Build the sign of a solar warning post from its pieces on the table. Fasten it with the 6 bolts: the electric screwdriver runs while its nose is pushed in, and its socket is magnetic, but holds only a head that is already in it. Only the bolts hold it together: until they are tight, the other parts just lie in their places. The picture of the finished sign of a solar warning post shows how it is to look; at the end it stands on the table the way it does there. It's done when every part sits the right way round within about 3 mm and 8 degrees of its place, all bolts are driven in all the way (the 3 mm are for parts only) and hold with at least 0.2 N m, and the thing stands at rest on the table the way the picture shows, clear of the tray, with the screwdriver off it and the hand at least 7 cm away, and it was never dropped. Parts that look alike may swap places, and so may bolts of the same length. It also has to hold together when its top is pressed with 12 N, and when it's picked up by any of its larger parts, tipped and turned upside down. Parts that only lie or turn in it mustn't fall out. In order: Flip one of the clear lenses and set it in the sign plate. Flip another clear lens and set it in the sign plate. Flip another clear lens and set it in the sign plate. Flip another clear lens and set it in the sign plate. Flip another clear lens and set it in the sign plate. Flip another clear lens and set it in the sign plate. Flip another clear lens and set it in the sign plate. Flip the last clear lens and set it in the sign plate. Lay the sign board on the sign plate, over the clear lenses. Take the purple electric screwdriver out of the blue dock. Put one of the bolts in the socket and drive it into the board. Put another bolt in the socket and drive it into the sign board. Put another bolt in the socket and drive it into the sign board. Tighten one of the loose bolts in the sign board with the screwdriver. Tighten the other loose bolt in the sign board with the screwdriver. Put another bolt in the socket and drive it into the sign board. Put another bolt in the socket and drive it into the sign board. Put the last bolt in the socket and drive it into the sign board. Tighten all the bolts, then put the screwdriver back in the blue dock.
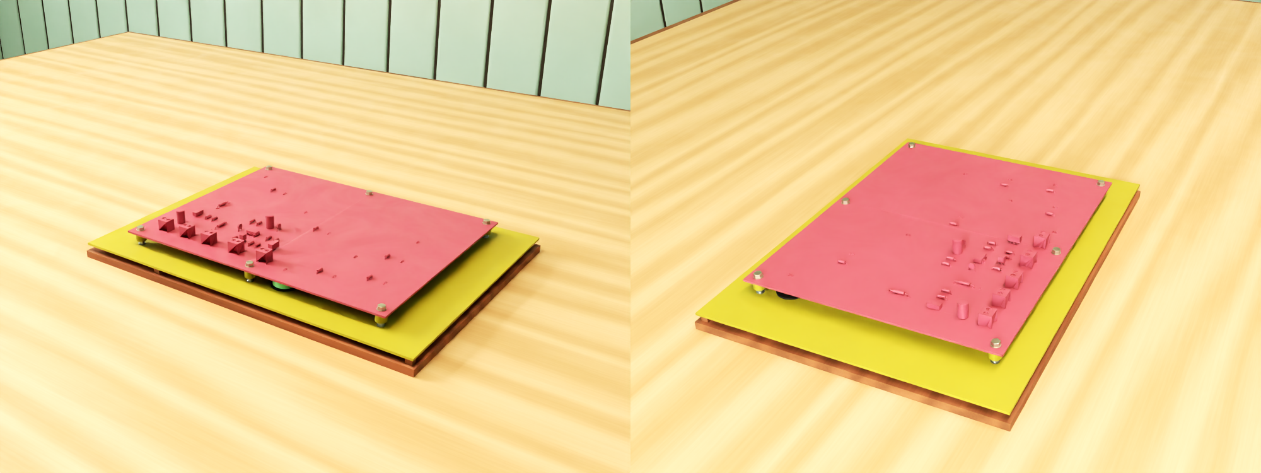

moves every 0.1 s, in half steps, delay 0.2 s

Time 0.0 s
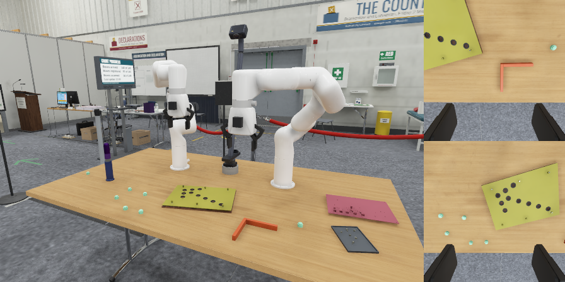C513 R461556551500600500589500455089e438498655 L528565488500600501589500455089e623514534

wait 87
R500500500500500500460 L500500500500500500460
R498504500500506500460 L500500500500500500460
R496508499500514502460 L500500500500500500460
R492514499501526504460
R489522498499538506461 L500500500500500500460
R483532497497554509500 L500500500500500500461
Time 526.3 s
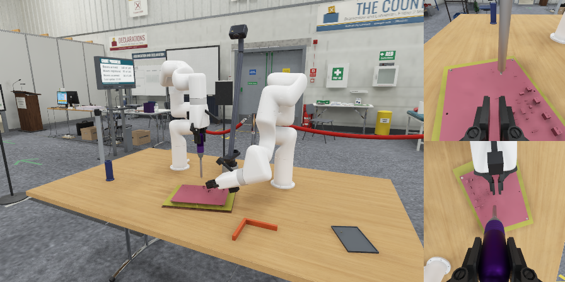C513 R487568537502600500449501414031e450497638 L499617525417538541544499590012e580503546

R516546570 L584486455512492474496
R513546561 L587484452515492467500
R508542545 L594482445516488463500
R505534530e506502521 L596482445517486458500
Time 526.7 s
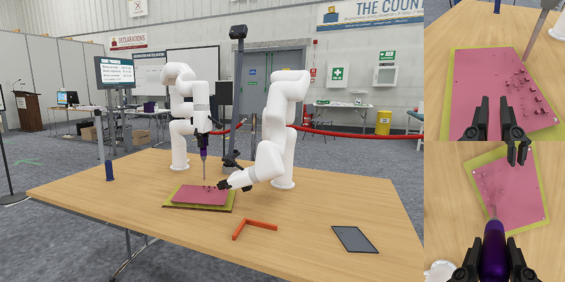C513 R490577550502600500449501414031e450497648 L514615517422548540538485591010e586500552

R502524514 L598484444517484456500
R501516504 L598490444515482457500
R500508500 L601496448515480457500
L604494445513480457500
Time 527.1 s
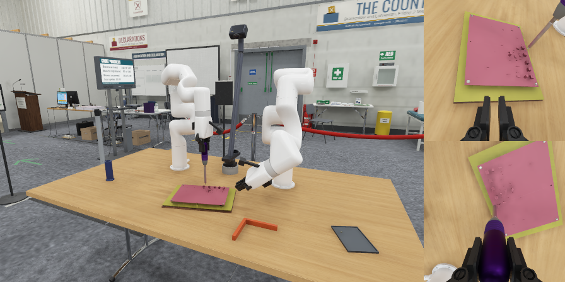C513 R490583554502600500449501414031e450497651 L534612506433564538520466592010e590498558

L602498446511480459500
L600500444509478458500
L598502446509476458500
L600502444507474458500
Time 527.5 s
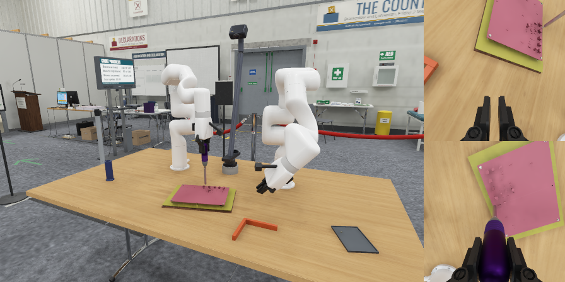C513 R490583554502600500449501414031e450497651 L555612496449578535494456590010e593498559

L604502443505472459500
L600502444503472459500
L600504446501472461500
L600512446499470462500
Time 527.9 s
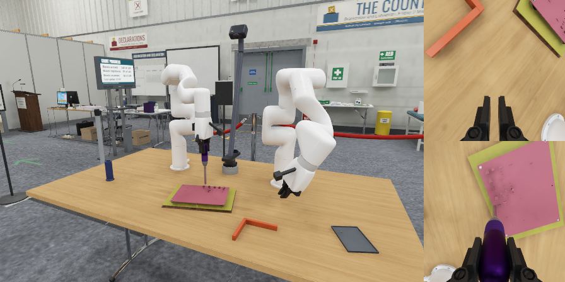C513 R490583554502600500449501414031e450497651 L578612483468590530461459583010e594499556

L599522448497468462500
L596530447495468460500
L594538447494468463500
L589540450492470465500
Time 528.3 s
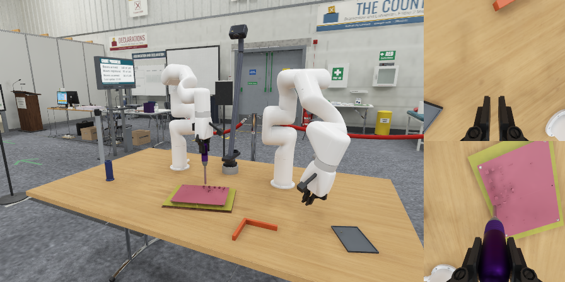C513 R490583554502600500449501414031e450497651 L596616474484596524438472573010e594500550

L582542455490472467500
L570544461489476471500
L556542470492480477500
L541534477493486483500
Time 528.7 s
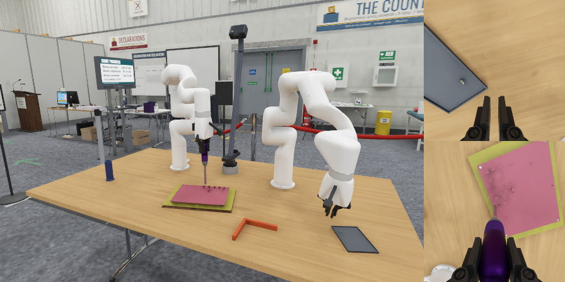C513 R490583554502600500449501414031e450497651 L613624465502598518420491559010e594504541

L522524484494492489500
L509518494
L502510498
hold
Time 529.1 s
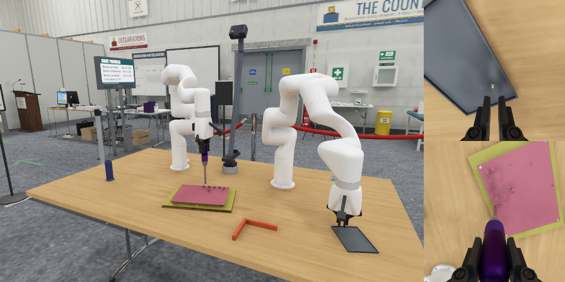C513 R490583554502600500449501414031e450497651 L619630462509598515415499553010e593506536

hold
hold
L500500500
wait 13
R498500498
R498502498
R498504498
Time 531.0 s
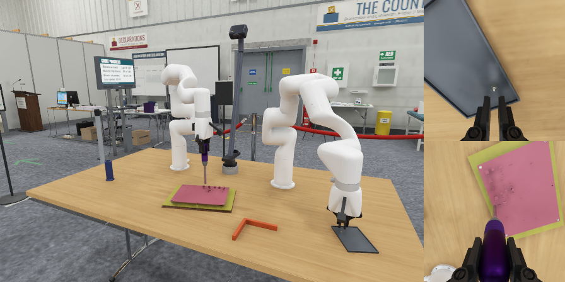C513 R490583554502600500449501414031e450497651 L619630462509599515415500553010e593507536

R500504500
hold
hold
hold
